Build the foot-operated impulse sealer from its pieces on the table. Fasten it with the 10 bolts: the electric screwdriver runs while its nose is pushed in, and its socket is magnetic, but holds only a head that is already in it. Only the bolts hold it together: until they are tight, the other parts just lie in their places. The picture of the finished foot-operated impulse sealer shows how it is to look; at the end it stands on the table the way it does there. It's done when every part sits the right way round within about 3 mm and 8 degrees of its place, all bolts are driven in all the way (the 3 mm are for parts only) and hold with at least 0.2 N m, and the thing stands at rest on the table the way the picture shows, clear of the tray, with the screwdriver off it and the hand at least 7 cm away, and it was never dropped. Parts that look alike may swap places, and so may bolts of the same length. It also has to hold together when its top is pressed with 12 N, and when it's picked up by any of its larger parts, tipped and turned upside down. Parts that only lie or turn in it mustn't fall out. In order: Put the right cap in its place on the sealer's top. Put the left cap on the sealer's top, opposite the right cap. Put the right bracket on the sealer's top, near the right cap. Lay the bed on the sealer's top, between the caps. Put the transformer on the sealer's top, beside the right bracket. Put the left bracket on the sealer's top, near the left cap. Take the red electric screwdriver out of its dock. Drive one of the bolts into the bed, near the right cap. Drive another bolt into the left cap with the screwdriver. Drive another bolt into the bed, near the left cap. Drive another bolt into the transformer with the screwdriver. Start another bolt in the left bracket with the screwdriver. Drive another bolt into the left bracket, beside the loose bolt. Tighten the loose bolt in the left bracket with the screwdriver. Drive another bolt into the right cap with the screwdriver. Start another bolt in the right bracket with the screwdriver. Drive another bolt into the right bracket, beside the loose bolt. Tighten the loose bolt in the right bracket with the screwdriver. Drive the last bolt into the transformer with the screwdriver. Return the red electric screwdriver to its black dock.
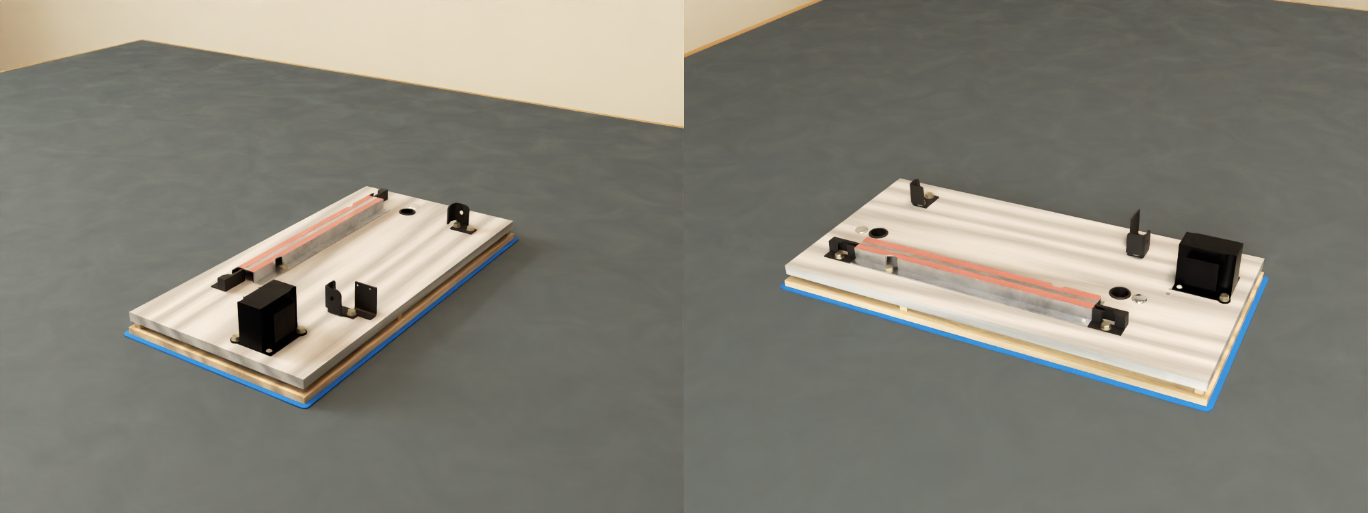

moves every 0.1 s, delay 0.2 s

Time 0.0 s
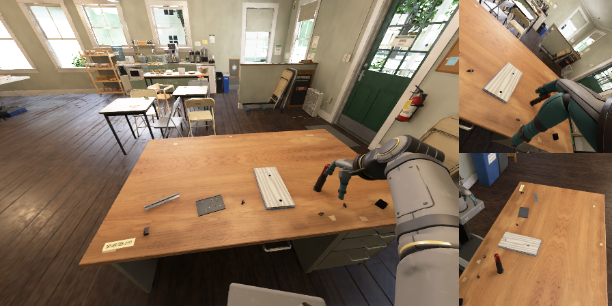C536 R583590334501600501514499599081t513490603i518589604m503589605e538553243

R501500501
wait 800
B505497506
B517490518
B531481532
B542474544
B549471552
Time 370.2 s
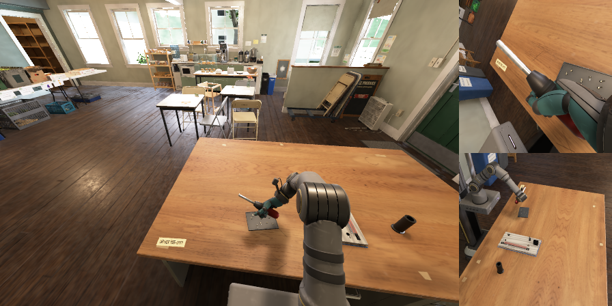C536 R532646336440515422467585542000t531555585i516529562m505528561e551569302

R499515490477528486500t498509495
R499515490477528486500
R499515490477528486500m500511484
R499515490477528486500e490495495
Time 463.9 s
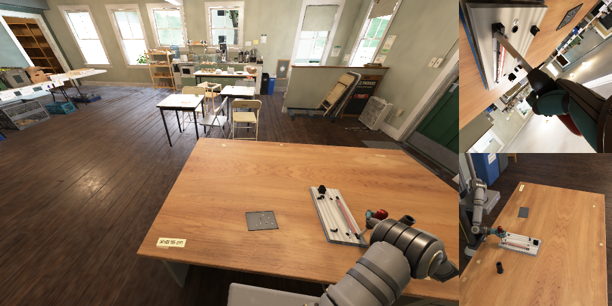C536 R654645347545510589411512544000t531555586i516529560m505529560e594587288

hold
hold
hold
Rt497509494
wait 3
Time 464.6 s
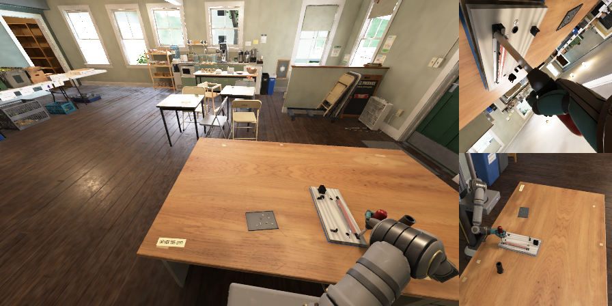C536 R654645347545510589411512544000t530555586i517529560m505529560e594587288

hold
hold
hold
hold
Ri502507482
hold
hold
Rt498509494i501507482
hold
hold
hold
hold
hold
hold
hold
hold
hold
hold
hold
hold
hold
R499500500
hold
hold
R500500500
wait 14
Rt498509494
hold
hold
hold
hold
hold
hold
R500501500
R499502500
R499503500
R499505501
R500506501
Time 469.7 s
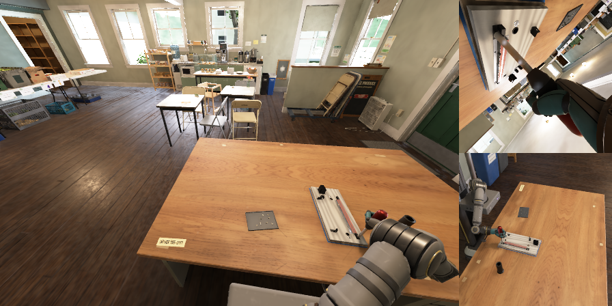C536 R654646347545510589411512544000t531555586i516529560m505529560e594587289

R500507501
R500507500
Rm501510486
R500506500
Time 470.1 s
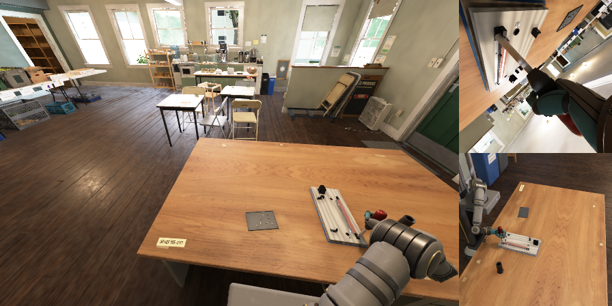C536 R654647347545510589411512544000t531555586i516529560m504529560e595588289

hold
hold
R500506500
hold
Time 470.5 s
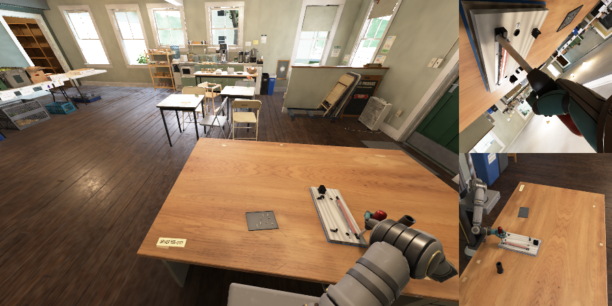C536 R654647347545511589411512544000t531555586i516529560m505528560e595588289

R499506500
Rm500511486
R499506500
hold
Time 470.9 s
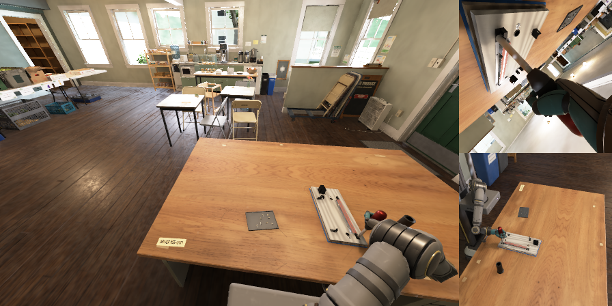C536 R654647347545511589411512543000t531555586i516529560m505528560e595588289

hold
hold
hold
hold
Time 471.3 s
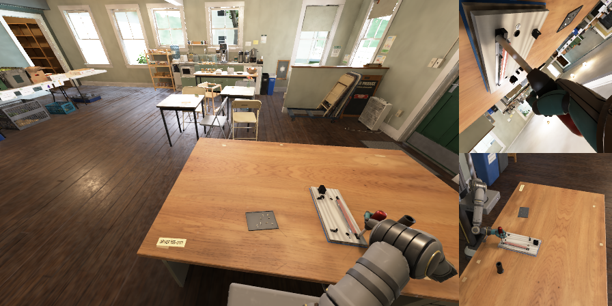C536 R654647347545511589411512543000t531555586i516529560m505528559e595588289

hold
hold
hold
hold
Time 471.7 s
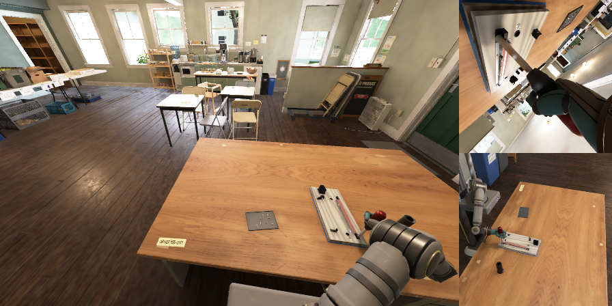C536 R654647347545511589411512543000t531555586i516529560m505528560e595588289

Rm500511487
hold
hold
hold
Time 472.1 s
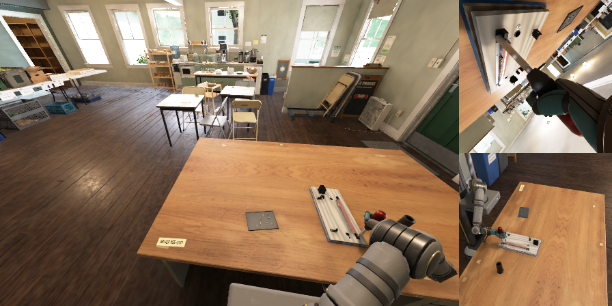C536 R654647347545511589411512543000t531555586i516529560m505528560e595588289

hold
hold
hold
hold
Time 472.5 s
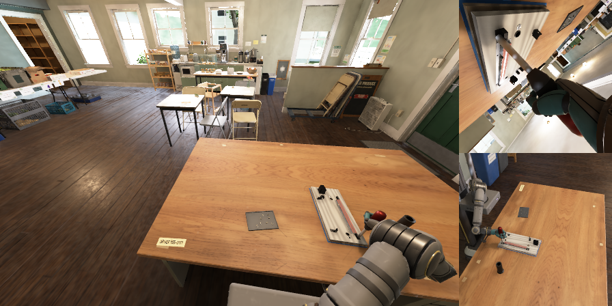C536 R654648347545511589411512543000t531555586i516529560m505528560e595588289

hold
hold
hold
hold
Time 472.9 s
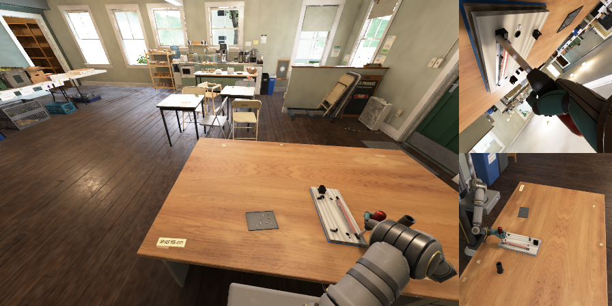C536 R654648347545511589411512543000t530555586i516529560m505529560e595588289

Rm499510486
hold
hold
hold
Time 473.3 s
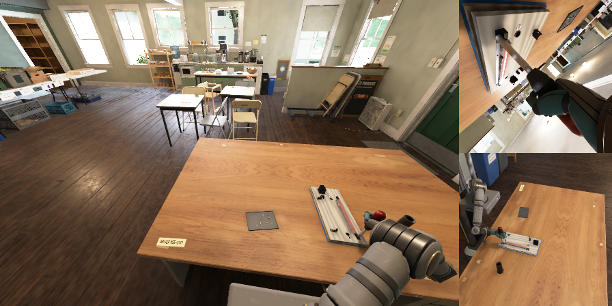C536 R654648347545511589411512544000t530555586i516529560m504529560e595588289

R500503500m500510486
R500500500
R500496501m501510486
R500491501
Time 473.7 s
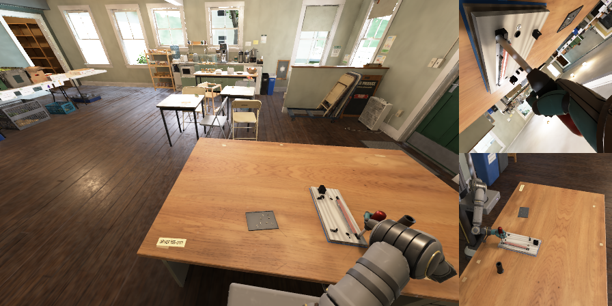C536 R654648347545511589411512544000t530555586i516529560m504529560e595588289

R500487501
R500486501
R500484500
R499489500
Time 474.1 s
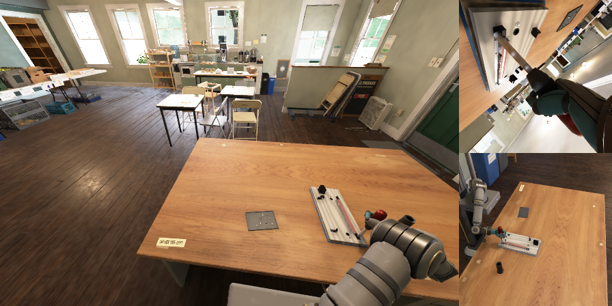C536 R654644347545510589411512544000t531555585i517529560m505529560e594586288

hold
hold
hold
hold
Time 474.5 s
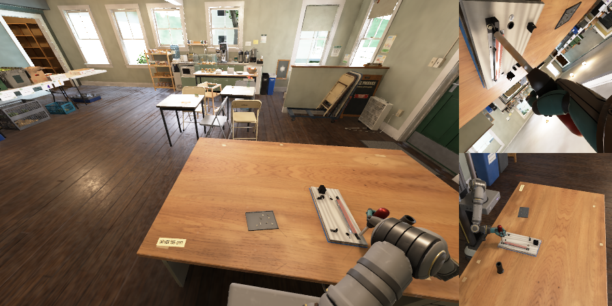C536 R654642347545510589411512544000t531555585i517529560m505529560e593585288

hold
hold
hold
Rm499510486
hold
hold
hold
hold
hold
hold
hold
Rm500510486
hold
hold
hold
Rt497509494
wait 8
Rm501510486
hold
hold
hold
hold
Rm500510486
hold
Rm499510486
hold
hold
hold
Rt498509494
hold
hold
Ri500507482
hold
hold
hold
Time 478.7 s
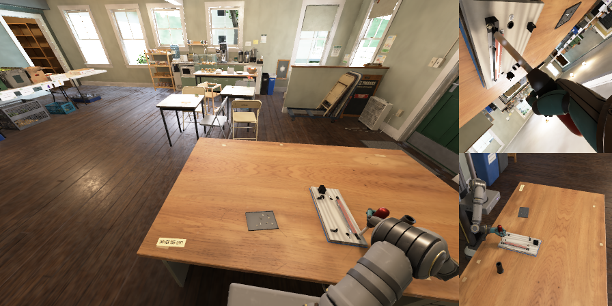C536 R654642347545510589411512544000t530555585i516530560m505529560e593585288

hold
Ri501507482
hold
hold
hold
hold
hold
hold
Rm501510486
hold
hold
Ri501507482
hold
Rm500510486
hold
hold
Rm499510486
hold
hold
Ri502507481
hold
hold
hold
hold
hold
Ri501507482
hold
hold
Rm500510486
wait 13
R498493500
R495487501499499499500
R485482501499496496500
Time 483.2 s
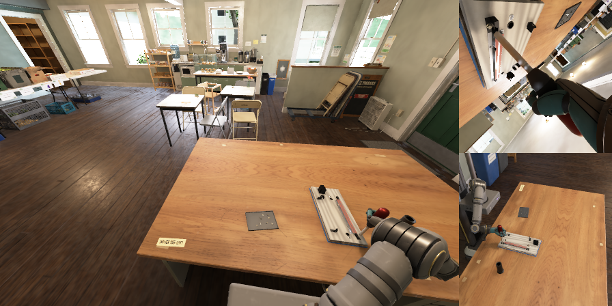C536 R654642347545510589411512544000t531555585i517529560m505529560e593585288

R473480502499493493500m501510486
R457482503499489489500e476474505
R443484504498486486500i500507482
R434488505498483483500
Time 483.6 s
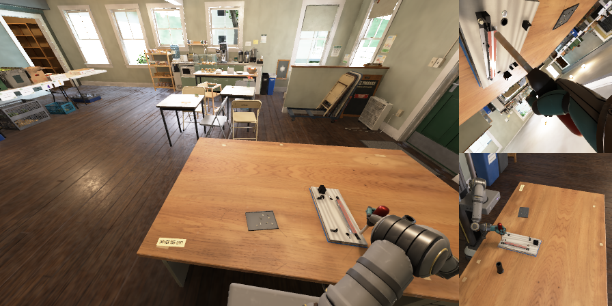C536 R649638347542508590410516540000t531555585i517529560m505529560e589579288

R429490505498482482500m500510486
R428493505498481482500i501507482
R427496505498481482500
R427499506497481482500m499510486
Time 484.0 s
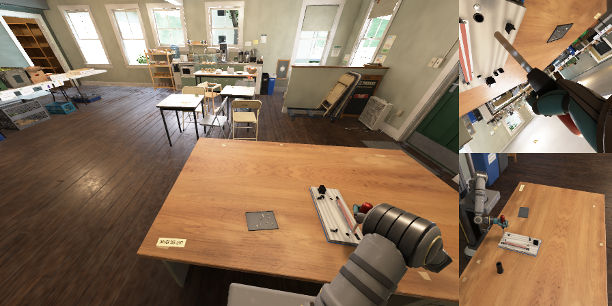C536 R624636350528504596409532525000t531555585i516529560m505529560e573571289

R427502506497480481500
R427506505497480481500
R427510504497480481500e468483493
R428514504498481482500
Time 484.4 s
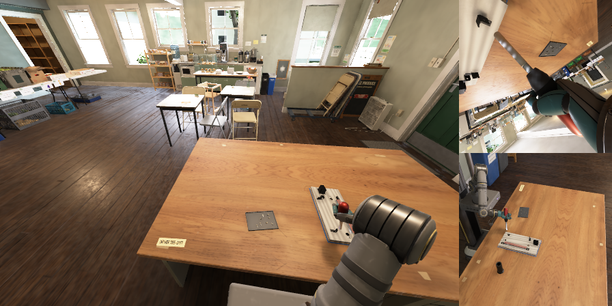C536 R602635351510502599413549508000t531555585i516529560m504529560e563564287

R429516505498481482500
R430518505498482482500
R431519505497482482500
R431520505497482482500
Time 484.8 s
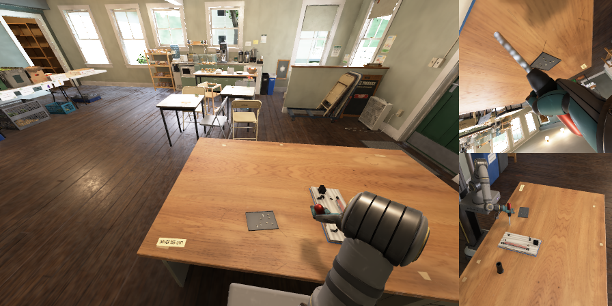C536 R587638352492503600424565492000t531555585i516529560m504529560e561558284

R431520504497482482500
R431520504497482482500
R431520504497482482500
R431521505497482482500
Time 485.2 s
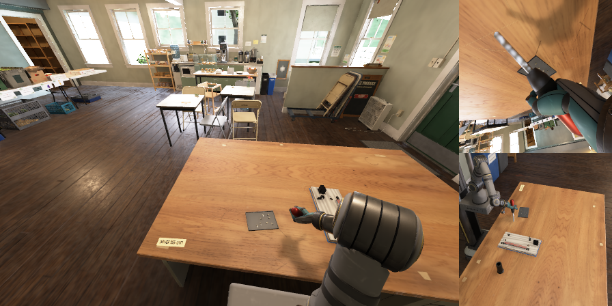C536 R566644353475508596440577478000t531555585i516529560m504529560e554556282

R431521505498482482500
R431523505498482482500
R431523505498483482500
R435523505497484483500
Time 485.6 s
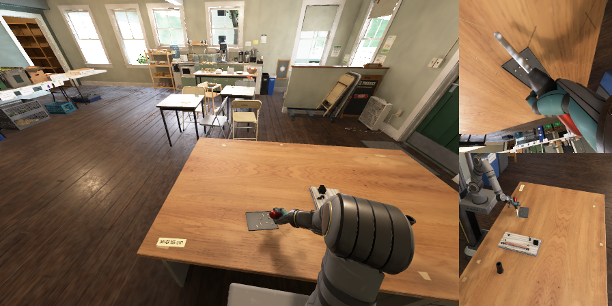C536 R544651355460516590460586467000t531555585i516529560m504529560e549555282

R440523504498485484500
R451524504498488487500
R462524503498490490500
R477523503
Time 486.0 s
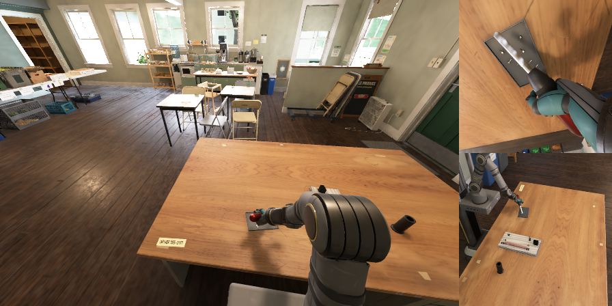C536 R525658356449525582482590461000t531555585i516529560m504529560e543556285

R488521502499496496500
R497517501m500510486
R500512500
R501507500
